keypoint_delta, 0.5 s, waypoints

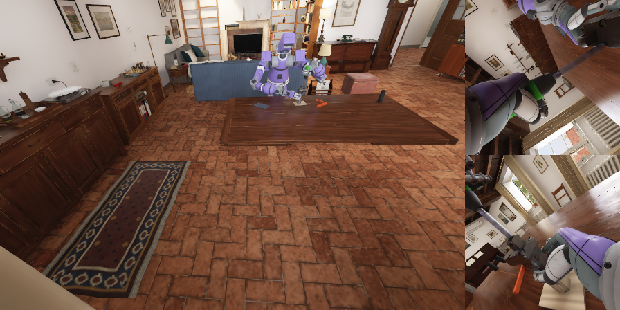R 650 718 1963, 96 26 13, 13 0 -99, 30, tips 15 24 124, 21 69 125, 4 69 125, -12 69 122. L 673 503 1889, -9 12 -99, 99 -10 -10, 0, tips 14 -40 123, 18 -47 124, 7 -40 76, -10 -39 73. Base. Camera 1571, -3 59 81, 100 5 0

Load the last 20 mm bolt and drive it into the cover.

R500502500502501485498502515t498516496i500494499m500497499r500498499 L501501501500502500500502500t508474488i505524487m500499495r500499493 B500500500
